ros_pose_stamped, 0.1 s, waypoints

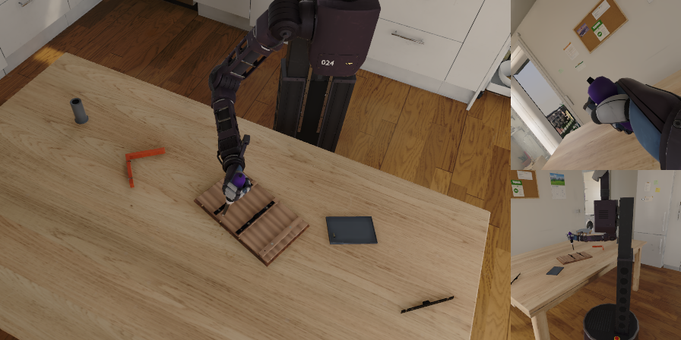R 488 -252 215, 74 67 -5, 66 -71 25, 0, tips 31 51 87, 16 29 63, 5 27 62, -7 23 58, -18 24 54. Base. Camera 1176 -297 1208, -62 5 -79, 1 100 6
pose: {position: {x: 0.4885, y: -0.2522, z: 0.2148}, orientation: {x: -0.638, y: -0.342, z: -0.669, w: 0.167}}
gripper: {position: 0.0000}
thumb: {thumb_x: 0.0307, thumb_y: 0.0513, thumb_z: 0.0872}
index: {index_x: 0.0163, index_y: 0.0287, index_z: 0.0634}
middle: {middle_x: 0.0051, middle_y: 0.0266, middle_z: 0.0619}
ring: {ring_x: -0.0074, ring_y: 0.0235, ring_z: 0.0581}
little: {little_x: -0.0181, little_y: 0.0242, little_z: 0.0539}
base: {forward: 0.0000, left: 0.0000, turn_left: 0.000}

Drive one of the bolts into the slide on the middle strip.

pose: {position: {x: 0.5182, y: -0.2398, z: 0.2224}, orientation: {x: -0.621, y: -0.236, z: -0.728, w: 0.166}}
thumb: {thumb_x: 0.0291, thumb_y: 0.0613, thumb_z: 0.0813}
index: {index_x: 0.0167, index_y: 0.0380, index_z: 0.0428}
middle: {middle_x: 0.0054, middle_y: 0.0386, middle_z: 0.0479}
ring: {ring_x: -0.0074, ring_y: 0.0345, ring_z: 0.0432}
little: {little_x: -0.0165, little_y: 0.0342, little_z: 0.0389}
